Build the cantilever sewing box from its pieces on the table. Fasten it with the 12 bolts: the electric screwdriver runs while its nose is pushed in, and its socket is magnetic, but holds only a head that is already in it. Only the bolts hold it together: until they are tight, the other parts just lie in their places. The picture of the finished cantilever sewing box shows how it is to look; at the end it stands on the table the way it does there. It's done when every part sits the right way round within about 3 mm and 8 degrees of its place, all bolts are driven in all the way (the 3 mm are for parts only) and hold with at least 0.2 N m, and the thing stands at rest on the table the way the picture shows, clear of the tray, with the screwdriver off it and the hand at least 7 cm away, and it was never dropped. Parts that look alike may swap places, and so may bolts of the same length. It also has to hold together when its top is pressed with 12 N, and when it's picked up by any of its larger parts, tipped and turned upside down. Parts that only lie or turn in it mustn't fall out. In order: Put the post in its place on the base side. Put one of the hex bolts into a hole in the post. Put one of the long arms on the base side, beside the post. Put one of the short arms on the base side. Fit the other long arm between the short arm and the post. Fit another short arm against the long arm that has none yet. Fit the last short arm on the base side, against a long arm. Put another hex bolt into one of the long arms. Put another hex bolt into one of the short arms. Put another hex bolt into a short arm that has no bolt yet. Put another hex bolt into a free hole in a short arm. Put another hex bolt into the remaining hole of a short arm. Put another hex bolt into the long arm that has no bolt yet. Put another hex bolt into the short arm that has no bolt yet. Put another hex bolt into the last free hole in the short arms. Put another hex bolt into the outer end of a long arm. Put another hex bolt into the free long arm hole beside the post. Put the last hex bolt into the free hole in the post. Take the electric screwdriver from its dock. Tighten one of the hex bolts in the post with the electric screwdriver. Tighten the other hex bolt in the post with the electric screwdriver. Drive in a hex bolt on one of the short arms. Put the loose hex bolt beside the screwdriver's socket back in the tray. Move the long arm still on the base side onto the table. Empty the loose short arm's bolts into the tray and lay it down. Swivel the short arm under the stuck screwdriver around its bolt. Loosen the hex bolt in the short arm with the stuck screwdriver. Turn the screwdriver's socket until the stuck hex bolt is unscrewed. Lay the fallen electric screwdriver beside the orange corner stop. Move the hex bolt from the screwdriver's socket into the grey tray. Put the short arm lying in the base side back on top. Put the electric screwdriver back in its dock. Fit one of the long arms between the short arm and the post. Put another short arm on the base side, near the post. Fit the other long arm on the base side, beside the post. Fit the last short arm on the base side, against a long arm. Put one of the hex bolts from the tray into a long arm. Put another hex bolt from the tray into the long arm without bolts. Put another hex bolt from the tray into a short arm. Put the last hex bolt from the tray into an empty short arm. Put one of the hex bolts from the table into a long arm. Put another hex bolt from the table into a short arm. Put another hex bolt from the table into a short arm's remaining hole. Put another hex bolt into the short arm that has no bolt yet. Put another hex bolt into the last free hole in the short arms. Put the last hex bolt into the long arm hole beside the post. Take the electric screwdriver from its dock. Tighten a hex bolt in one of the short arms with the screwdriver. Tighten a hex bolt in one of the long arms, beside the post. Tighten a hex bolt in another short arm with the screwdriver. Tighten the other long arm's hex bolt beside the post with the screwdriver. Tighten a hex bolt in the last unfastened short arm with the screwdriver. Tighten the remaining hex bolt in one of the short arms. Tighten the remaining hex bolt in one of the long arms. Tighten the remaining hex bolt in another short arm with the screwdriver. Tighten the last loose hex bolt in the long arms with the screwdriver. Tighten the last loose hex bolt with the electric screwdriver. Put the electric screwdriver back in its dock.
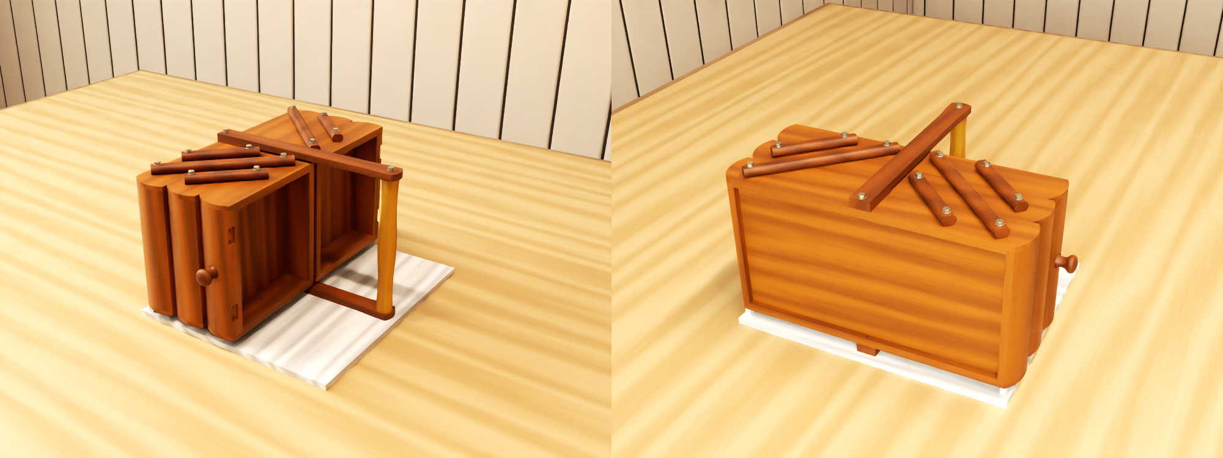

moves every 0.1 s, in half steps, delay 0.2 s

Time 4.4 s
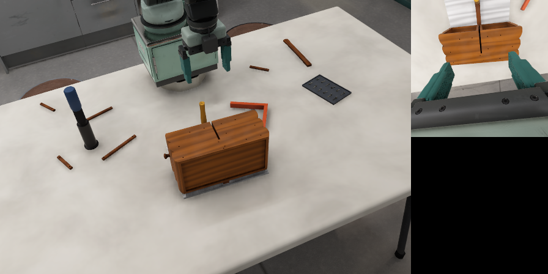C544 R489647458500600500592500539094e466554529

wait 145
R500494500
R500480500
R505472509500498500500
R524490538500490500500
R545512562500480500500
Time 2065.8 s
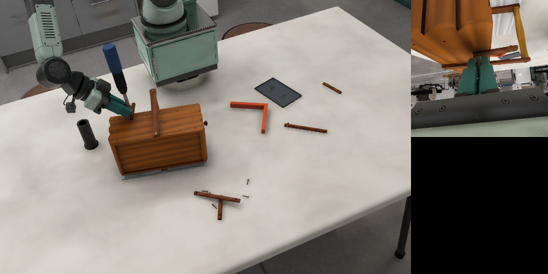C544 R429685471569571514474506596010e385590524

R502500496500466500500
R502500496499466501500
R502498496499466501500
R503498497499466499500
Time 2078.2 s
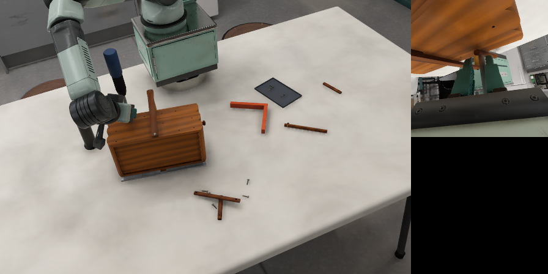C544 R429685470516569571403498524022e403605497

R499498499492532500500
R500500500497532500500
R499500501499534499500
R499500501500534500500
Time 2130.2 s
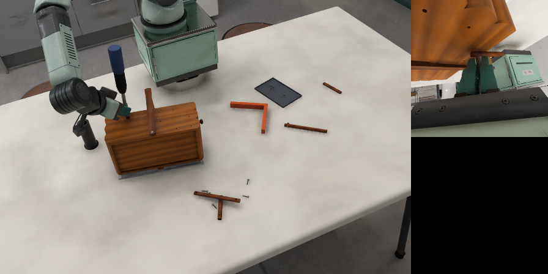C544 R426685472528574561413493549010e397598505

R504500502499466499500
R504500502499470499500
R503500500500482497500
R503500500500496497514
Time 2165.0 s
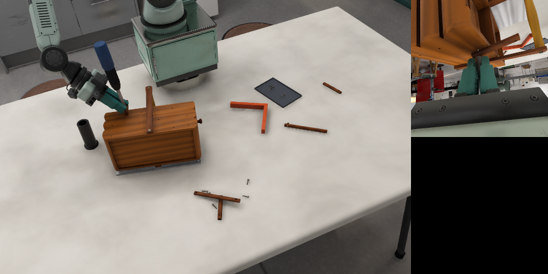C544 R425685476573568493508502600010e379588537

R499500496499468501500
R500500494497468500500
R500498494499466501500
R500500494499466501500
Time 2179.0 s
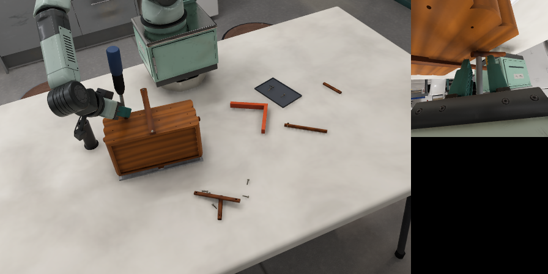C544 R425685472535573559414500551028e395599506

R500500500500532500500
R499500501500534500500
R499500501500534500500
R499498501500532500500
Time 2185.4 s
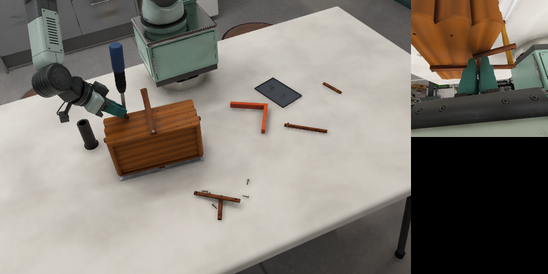C544 R424685471551578537439502579010e390592515

R506502503499462499500
R506502503499464499500
R504502502500466497500
R504502502500466497500
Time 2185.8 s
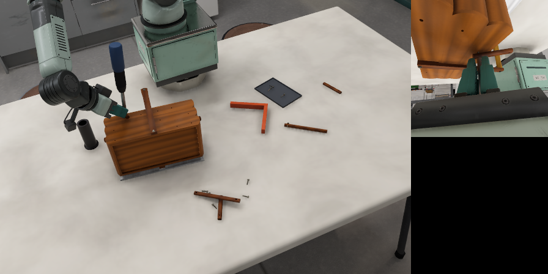C544 R425685471538578550420501560010e394594509

R504502502500466497500
R503502503500464497500
R504502504500462497500
R503502503500470497500
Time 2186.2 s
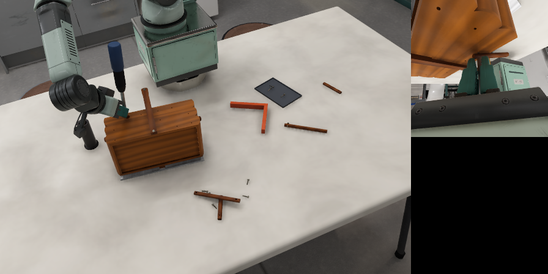C544 R425685471524578558407501536010e399596504

R503502503500482500500
R501500504500492500518
hold
hold
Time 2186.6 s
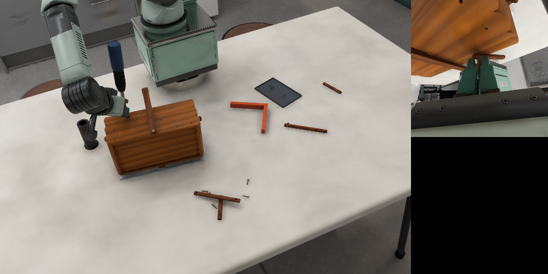C544 R425685471515578561402501522010e401596502

R500500500
R499500499503504500500
R499500499510518499500
R499502499513528499500
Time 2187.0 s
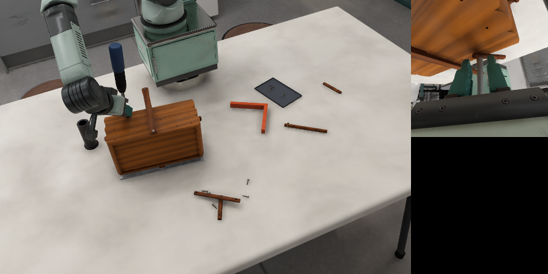C544 R425685471516577562403502523028e401597503

R499502499510532499500
R500500500503532500500
R497500500500534500500
R499500501500534500500
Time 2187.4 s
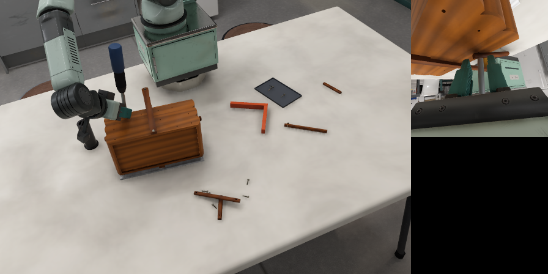C544 R425685471531573561411500545028e398599504

R499500501500534500500
R500500500500534500500
R500500500500532500500
R497500500499532499500
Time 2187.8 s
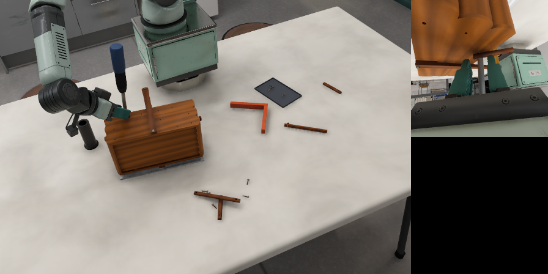C544 R425685471546573551425500567028e393597509

R499500501499532499500
R500500500500532500500
R500500500500532500500
R499498501500532500500
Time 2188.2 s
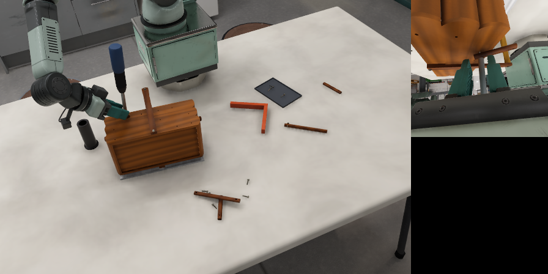C544 R425685471557573538444500583028e389595515

R499498501500532500500
R499500501500532500500
R500500500500532500500
R500500500500534500500
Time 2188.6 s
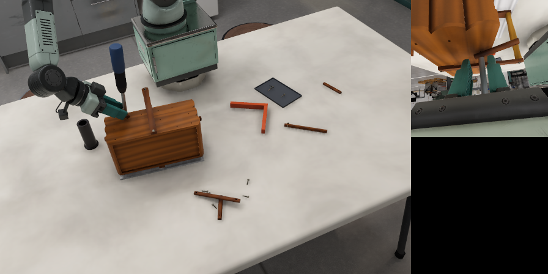C544 R425685471565573523466500594028e386591521

R500500503500534500500
R500500503500534500500
R500500500500532500500
R500500500500532500500
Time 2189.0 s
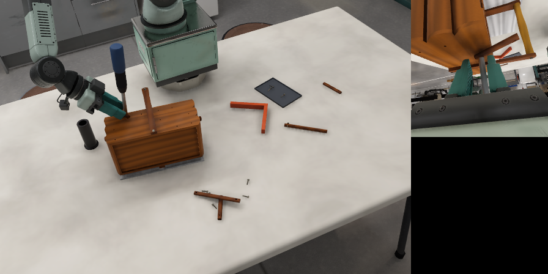C544 R425685472568573506491500600028e384587528

R499500501500532500500
R500500503500532500500
R501498501499532501500
R500498500500534500500
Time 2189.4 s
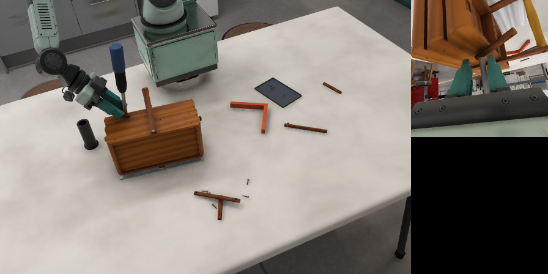C544 R424685472568573490515500599028e382584535

R500500500500534500500
R500500500500532500500
R500500503500532500500
R500500503500528500500
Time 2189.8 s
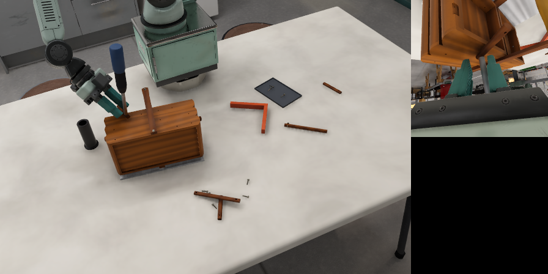C544 R425685472563573473540500592028e382581541

R500500500500516500500
hold
R500500500
hold
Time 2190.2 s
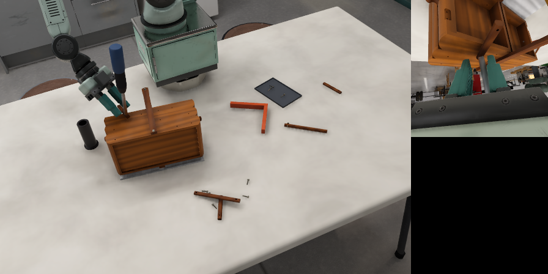C544 R425685472558573465552500585028e381580545

hold
hold
hold
hold
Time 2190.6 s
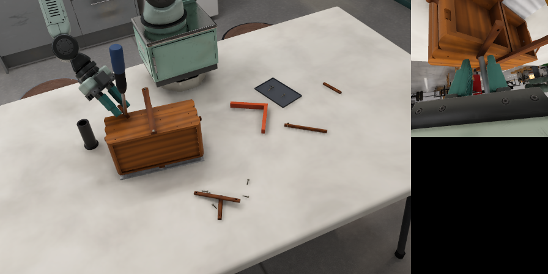C544 R425685472559573465552500586028e381580545

hold
hold
hold
hold
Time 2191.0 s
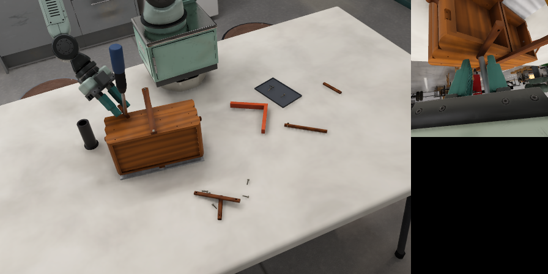C544 R425685472559573465552500586028e381580545

R500500503500500506500
R503500506498500513472
R504500507498500513500
hold
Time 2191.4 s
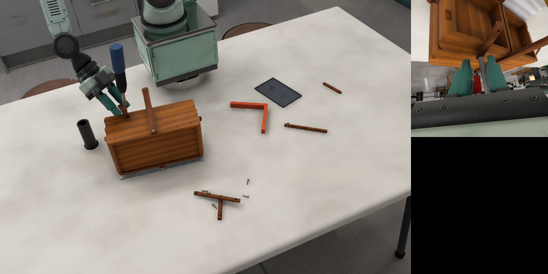C544 R425685473555575464552503586028e382578545

hold
hold
hold
hold
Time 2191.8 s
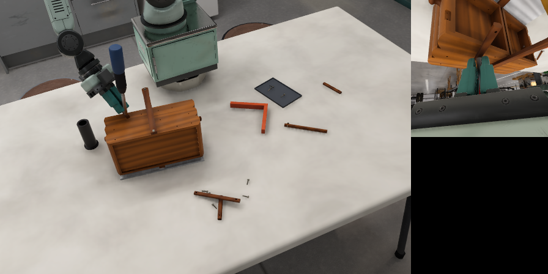C544 R425685473553577464552504586010e383577545

R501498499500488500500
R503498497500474500500
R504500496499466499500
R503500497499466499500
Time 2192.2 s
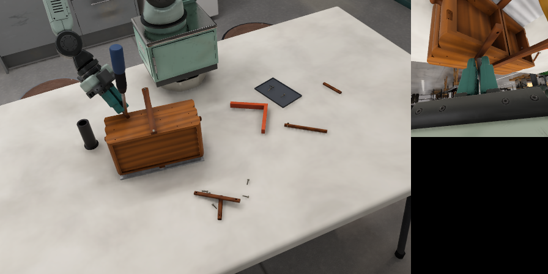C544 R425685473556577470543504590010e384577542

R503500497500466500500
R504500496500464500500
R504500496499464499500
R506500497499466499500
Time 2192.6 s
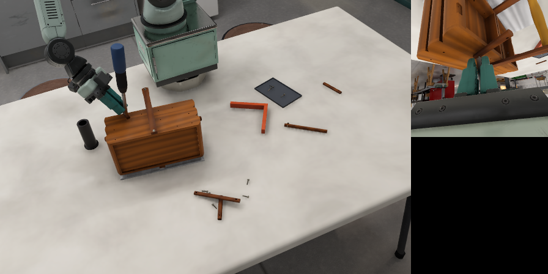C544 R425685473562577486518504598010e385580536

R506500497499466499500
R506502497499464499500
R504502496499464499500
R506502497500466500500
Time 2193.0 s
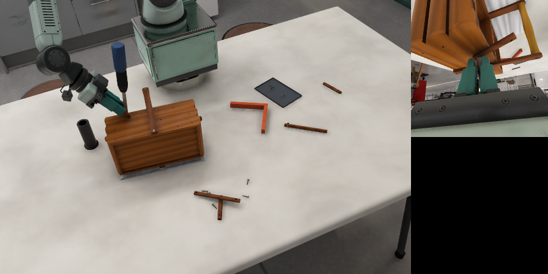C544 R425685473564577503491504600010e385584530

R506502497500466500500
R506502497499464499500
R506502497500464497500
R507502499499466499500
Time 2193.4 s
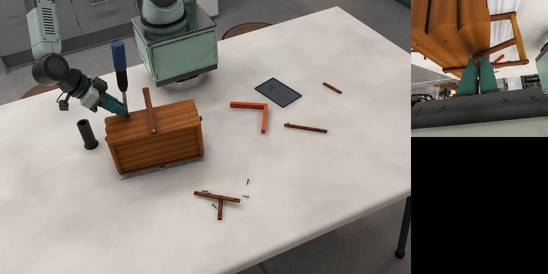C544 R425685472561577520465504593010e387587523

R507502499499466499500
R506500500499464499500
R504500499499466499500
R506502500499466499500
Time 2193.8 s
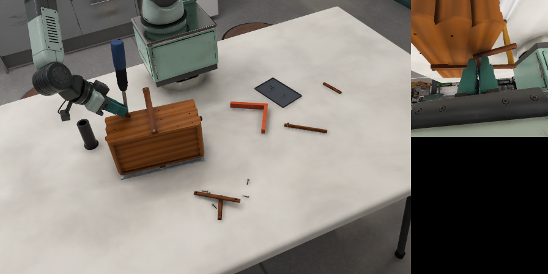C544 R425685472553577535441504581010e390591516

R506502500500464497500
R506502500501464499500
R504502502501464499500
R506502503500466497500
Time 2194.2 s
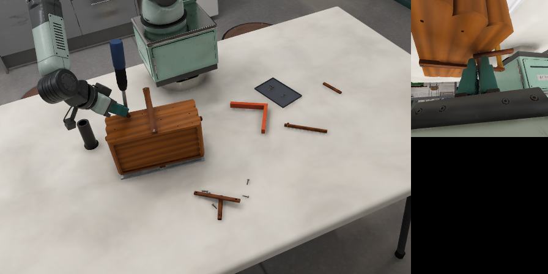C544 R425685472542577548422504562010e394594510

R504502504500464497500
R503502503501464499500
R503502503501466499500
R504502504500464500500
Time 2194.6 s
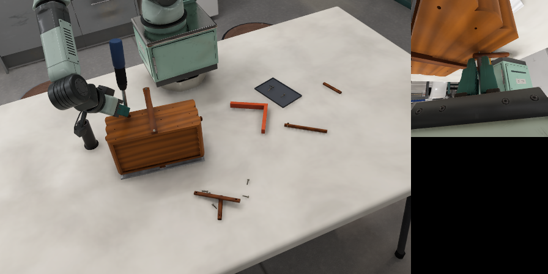C544 R426685471528577558408504540010e398596505

R503502506500474500500
R501502504501488499518
hold
hold
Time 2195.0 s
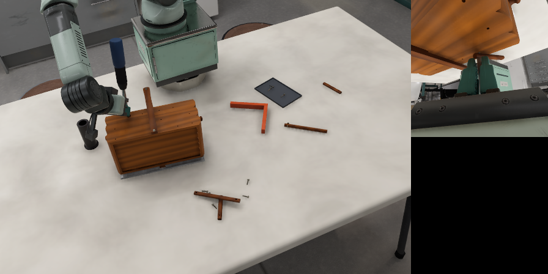C544 R426685471517577561403504522013e401596503

hold
hold
R499500499506510500500
R499500499511524503500
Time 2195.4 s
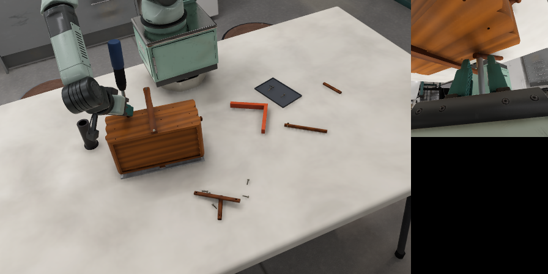C544 R426685472517577562403504522028e401596503

R499500499511532503500
R499500499507534502500
R497500500503534500500
R499500501500532500500
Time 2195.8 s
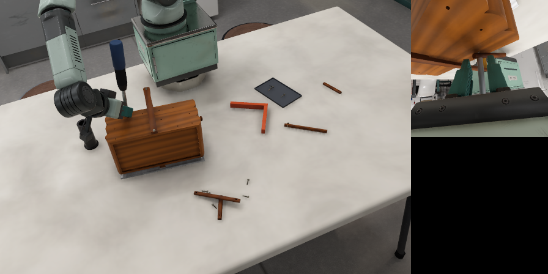C544 R426685472529573562410500543028e399599503

R500500500500532500500
R500500500500534500500
R499500501500534500500
R499500501499532501500
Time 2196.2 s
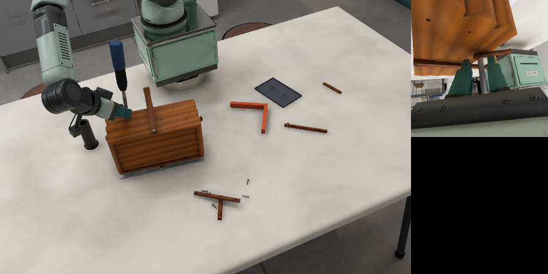C544 R426685472544572553423500564028e394597508

R499500501500532500500
R500500500499532499500
R500500500499534499500
R499500501500532500500
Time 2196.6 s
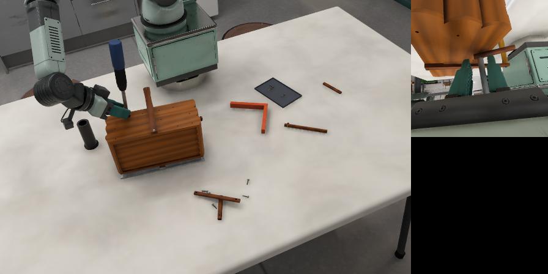C544 R425685472556573540441500581028e390594514

R499500501500532500500
R500500500500534500500
R500500500500532500500
R499500501500532500500
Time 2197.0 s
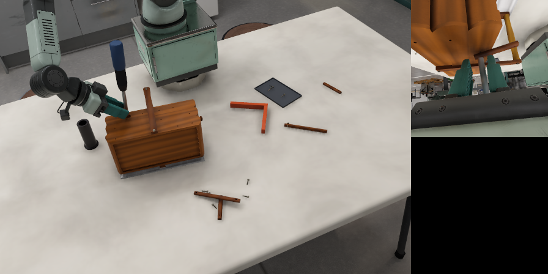C544 R425685472564573525464500593028e387591520

R499498501500532500500
R499498501500534500500
R501500501500532500500
R500500500500532500500
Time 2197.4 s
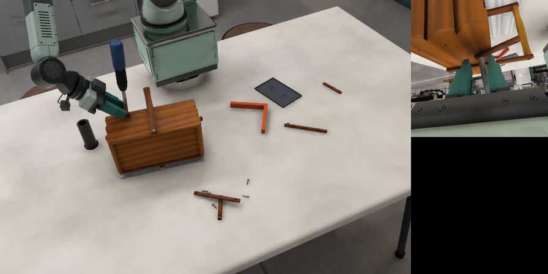C544 R425685472568573508488500599028e385587527

R500500500500532500500
R499500501500532500500
R500500503500534500500
R501500501500534500500
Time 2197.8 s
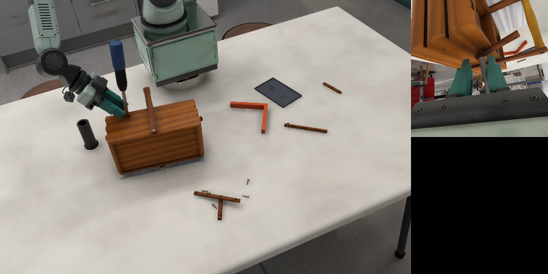C544 R425685472568573492512500599028e383584533

R501500501500532500500
R499500501499532501500
R499500501499532501500
R501498501500532500500
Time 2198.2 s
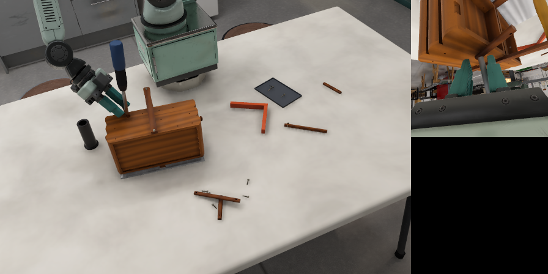C544 R425685473563573475537500593028e382581540

R501500501500524500500
R500500500
hold
hold
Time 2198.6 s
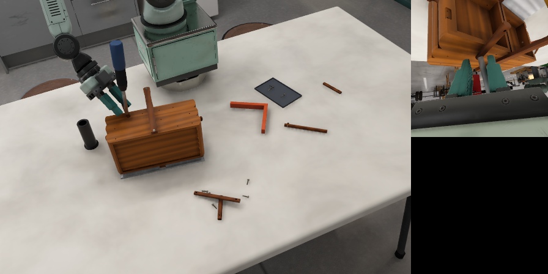C544 R425685473558573464552500585028e381580545

hold
hold
hold
hold
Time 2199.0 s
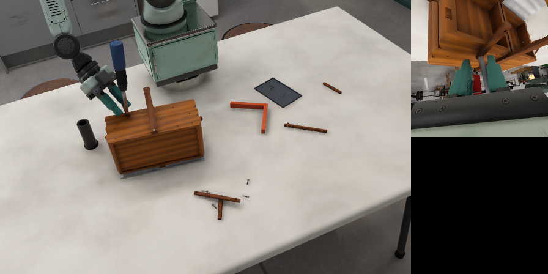C544 R425685473558573464552500586028e381580545

hold
hold
hold
hold
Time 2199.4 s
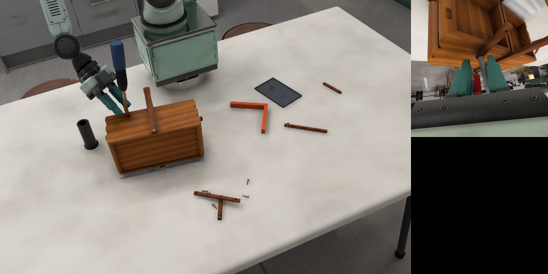C544 R425685473558573465552500586028e381580545

hold
hold
hold
hold
